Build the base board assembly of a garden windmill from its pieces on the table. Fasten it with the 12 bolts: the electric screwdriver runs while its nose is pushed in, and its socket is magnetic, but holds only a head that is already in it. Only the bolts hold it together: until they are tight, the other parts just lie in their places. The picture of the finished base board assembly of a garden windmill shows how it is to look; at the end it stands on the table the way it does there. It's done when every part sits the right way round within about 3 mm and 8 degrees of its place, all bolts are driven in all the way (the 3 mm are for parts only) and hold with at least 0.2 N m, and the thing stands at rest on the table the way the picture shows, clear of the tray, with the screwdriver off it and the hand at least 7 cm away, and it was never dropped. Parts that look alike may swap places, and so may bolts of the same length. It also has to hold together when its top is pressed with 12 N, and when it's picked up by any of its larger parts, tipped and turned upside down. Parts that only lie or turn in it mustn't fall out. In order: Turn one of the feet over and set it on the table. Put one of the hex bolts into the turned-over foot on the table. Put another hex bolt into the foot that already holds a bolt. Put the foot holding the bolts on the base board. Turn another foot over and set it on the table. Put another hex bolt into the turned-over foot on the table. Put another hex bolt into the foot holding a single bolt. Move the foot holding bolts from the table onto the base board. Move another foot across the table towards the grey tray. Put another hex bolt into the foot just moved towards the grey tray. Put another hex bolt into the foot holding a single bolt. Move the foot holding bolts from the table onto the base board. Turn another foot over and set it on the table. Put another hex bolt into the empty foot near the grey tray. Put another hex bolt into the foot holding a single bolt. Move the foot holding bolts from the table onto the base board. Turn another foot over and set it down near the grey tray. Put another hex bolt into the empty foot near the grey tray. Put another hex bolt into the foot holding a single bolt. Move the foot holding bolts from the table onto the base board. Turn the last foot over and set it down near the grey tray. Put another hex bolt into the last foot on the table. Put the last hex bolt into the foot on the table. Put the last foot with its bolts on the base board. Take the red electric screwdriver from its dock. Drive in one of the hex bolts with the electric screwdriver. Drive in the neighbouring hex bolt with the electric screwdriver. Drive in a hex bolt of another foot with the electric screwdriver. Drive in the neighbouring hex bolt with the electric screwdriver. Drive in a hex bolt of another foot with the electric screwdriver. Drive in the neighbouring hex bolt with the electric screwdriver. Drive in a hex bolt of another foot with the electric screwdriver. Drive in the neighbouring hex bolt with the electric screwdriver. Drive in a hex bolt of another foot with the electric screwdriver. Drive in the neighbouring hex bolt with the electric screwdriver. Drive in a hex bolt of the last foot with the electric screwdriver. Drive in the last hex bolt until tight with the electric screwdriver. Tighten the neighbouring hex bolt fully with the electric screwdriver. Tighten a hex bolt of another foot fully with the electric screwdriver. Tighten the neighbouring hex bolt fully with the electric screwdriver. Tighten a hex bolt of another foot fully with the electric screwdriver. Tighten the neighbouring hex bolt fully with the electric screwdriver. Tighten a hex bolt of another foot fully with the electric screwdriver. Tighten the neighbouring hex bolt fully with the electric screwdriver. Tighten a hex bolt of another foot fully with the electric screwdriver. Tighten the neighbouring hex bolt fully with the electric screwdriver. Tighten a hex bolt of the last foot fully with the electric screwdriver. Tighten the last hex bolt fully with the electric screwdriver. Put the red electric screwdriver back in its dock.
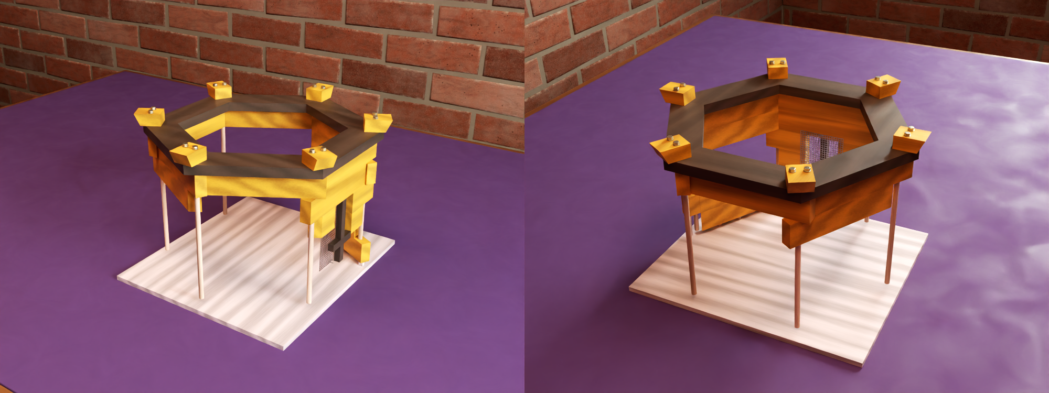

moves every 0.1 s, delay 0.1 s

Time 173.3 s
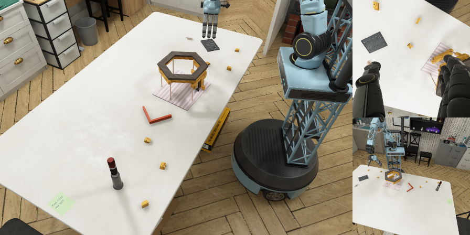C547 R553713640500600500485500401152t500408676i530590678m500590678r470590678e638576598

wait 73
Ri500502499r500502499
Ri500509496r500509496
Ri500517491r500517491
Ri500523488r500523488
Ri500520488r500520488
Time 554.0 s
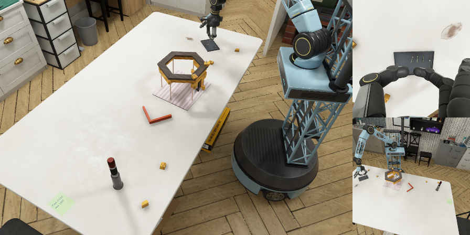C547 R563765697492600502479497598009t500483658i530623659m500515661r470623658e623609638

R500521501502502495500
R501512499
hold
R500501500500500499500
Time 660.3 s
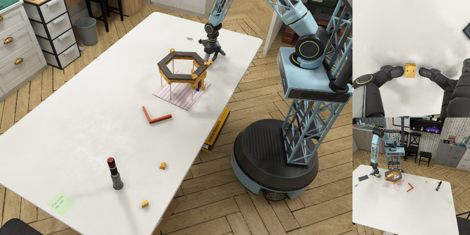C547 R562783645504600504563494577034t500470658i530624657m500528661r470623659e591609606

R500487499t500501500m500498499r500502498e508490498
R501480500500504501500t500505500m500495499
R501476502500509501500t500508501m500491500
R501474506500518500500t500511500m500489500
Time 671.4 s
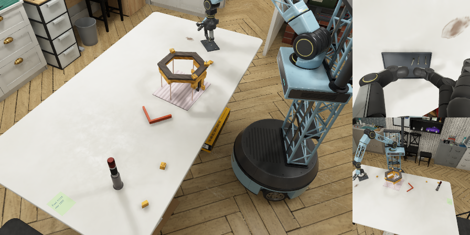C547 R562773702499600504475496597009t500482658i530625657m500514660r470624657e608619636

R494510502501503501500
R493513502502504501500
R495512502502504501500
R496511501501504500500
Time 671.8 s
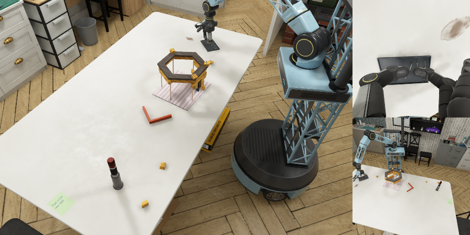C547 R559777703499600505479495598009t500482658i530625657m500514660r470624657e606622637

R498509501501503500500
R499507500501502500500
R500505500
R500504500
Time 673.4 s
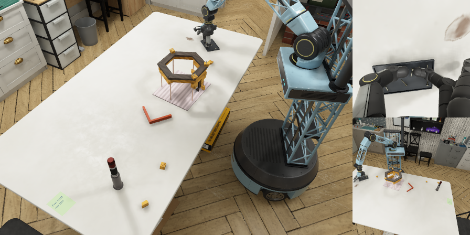C547 R558783702499600507484493598009t500482658i530625657m500514660r470624657e602625636

hold
hold
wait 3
Rt500504500m500497500
Rt500505500m500495500
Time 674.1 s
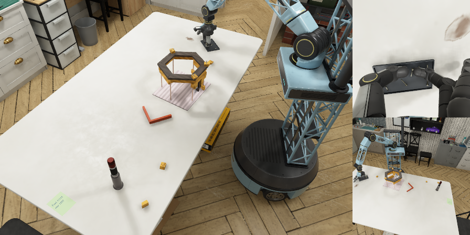C547 R558783702499600507484493598009t500482658i530625657m500514660r470624657e602625636

hold
Rt500504500m500495500
Rt500504500m500496500
Rt500499500m500499500
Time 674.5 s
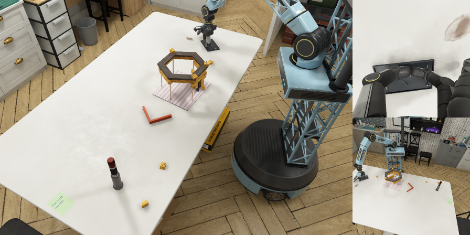C547 R558783702499600507484493598000t500487658i530625657m500510660r470624657e602625636

Rt500500499i500496503m500497498r500498502
Ri500494505r500496504
Rt500502499i500493506m500496498r500495505
Rt500503499i500493506m500497499r500495504
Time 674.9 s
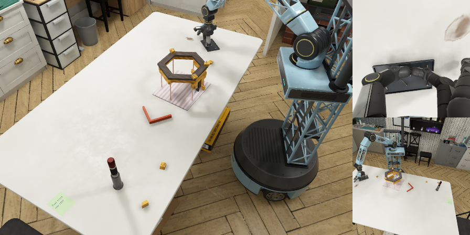C547 R558783702499600507484493598000t500486658i530620660m500509660r470622660e602625636

Ri500493505r500496503
Ri500496503
Ri500497502
Ri500497502
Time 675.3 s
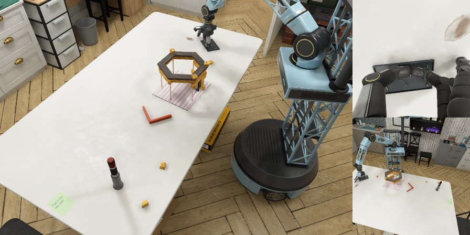C547 R558783702499600507484493598000t500487658i530614666m500509660r470613666e602625636

hold
R500499500t500503498i500497502m500495497r500503497
R500496500i500495503r500502499
R500492500i500494503r500501499
R500489499i500494503r500500499
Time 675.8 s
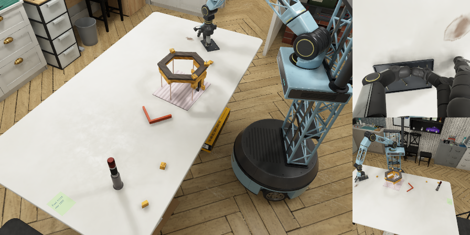C547 R558781702499600507484493598000t500487658i530607670m500509660r470613667e602624636

R500489499i500494503r500499501
R500493500r500494504
Ri500497502r500493504
Rr500499501
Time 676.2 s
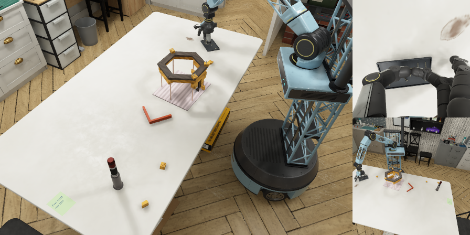C547 R558778702499600507484493598000t500487658i530602672m500509660r470609670e603622635

Ri500498501
hold
hold
hold
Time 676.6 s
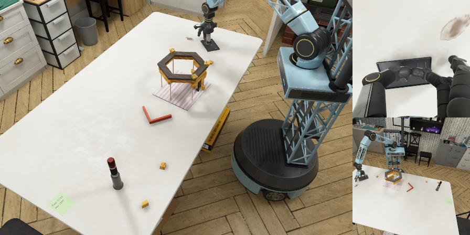C547 R558778702499600507484493598000t500487658i530600674m500509660r470609669e603622635

hold
Rr500501499
hold
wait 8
R500496500
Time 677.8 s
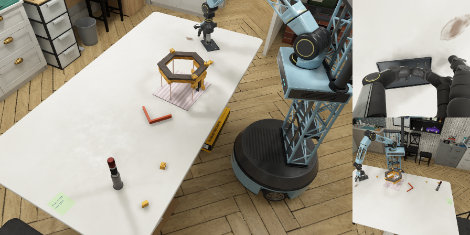C547 R558778702499600507484493598000t500487658i530600674m500509660r470606671e603622635

R500489500500499500500e507493501
R499479499500496500500
R498468498500492500500
R491466490500486500500
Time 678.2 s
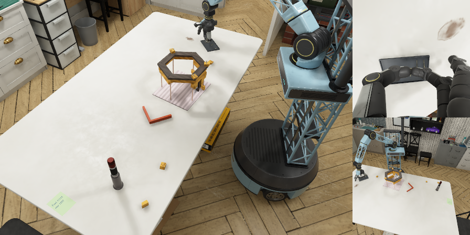C547 R558772702499600507480493598000t500487658i530600674m500509660r470606672e605619634

R480473477499481500500
R475486470498480501500
R481497473498483504500
R492503479496487507500
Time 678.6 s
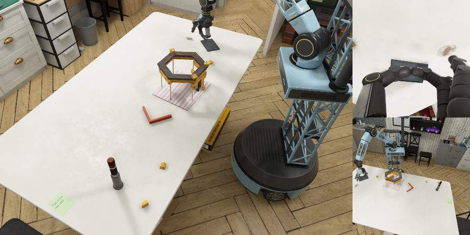C547 R549763692495600505453493588000t500487658i530600674m500509660r470606672e609611630

R498503483495490508500
R500502486494492508500
R501502487494493508500
R503503489494494508500
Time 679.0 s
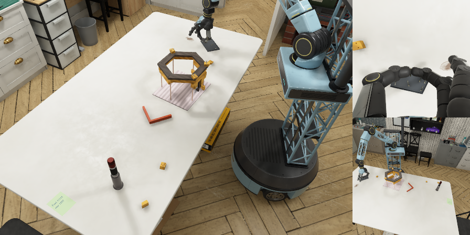C547 R548764686485599498444493582000t500487658i530600674m500509660r470606672e616610635

R504503490494494508500
R503503490494494508500
R504503490493494508500
R504503490493495508500
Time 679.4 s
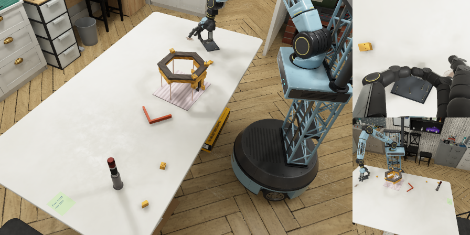C547 R549765681475596489437493577000t500487658i530600674m500509660r470606672e628612643

R504502491493495508500
R504502491493495507500
R505502490493495507500
R505502490492495508500
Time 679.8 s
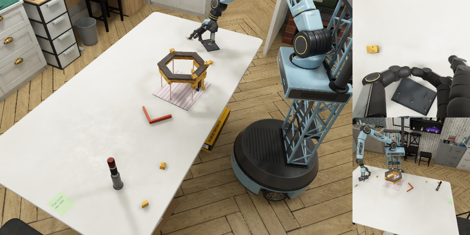C547 R550766677467592478432493573000t500487658i530600674m500509660r470606672e639616651

R505502490492495508500
R505502490491495508500
R504502489491495508500
R505502490491496508500
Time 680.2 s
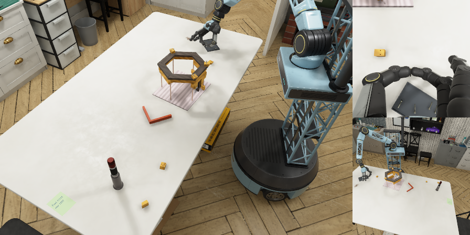C547 R552766672459584466427493568000t500487658i530600674m500509660r470606672e651623659

R506503490490496508500
R507503489490496508500
R507502488489496509500
R507502487489497509500
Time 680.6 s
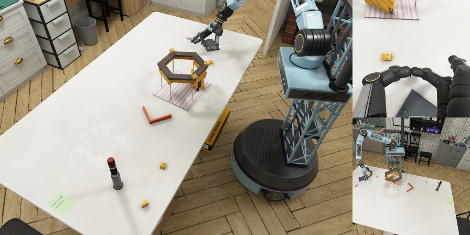C547 R554767667453574453424493565000t500487658i530600674m500509660r470606672e662634666

R507504487488498509500
R507504485488498510500
R508504484487499511500
R510505482486499511500
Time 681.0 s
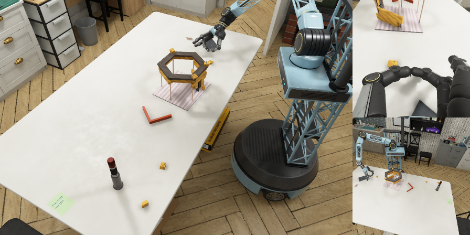C547 R557768661445558440423492563000t500487658i530600674m500509660r470606672e674647673

R511506479485499512500
R511507475485499512500
R513509472485498512500
R511511474487499510500
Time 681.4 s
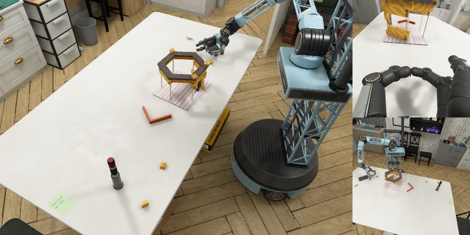C547 R562770649438532428423492563000t500487658i530600674m500509660r470606672e689672677

R508512481491499506500
R505509489496499503500
R502505495
hold
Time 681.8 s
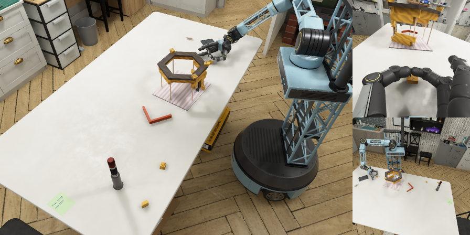C547 R564774644437522426423492563000t500487658i530600674m500509660r470606672e693682677

hold
hold
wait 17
R498500500
R496500500
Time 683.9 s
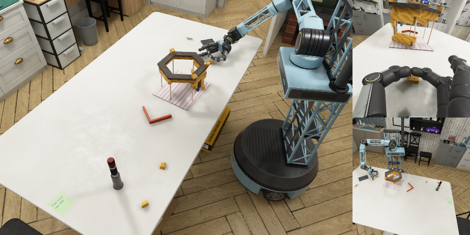C547 R564774644437522426423492563000t500487658i530600674m500509660r470606672e693682677

R494500500
R494500500
R495501499
R495501499
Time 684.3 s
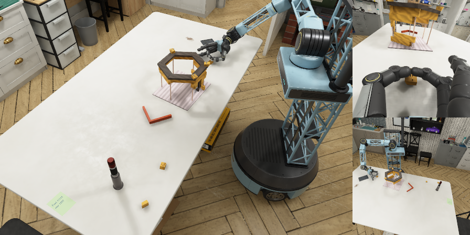C547 R562774644437522426423492563000t500487658i530600674m500509660r470606672e691683678

R496501500
hold
R499501500
hold
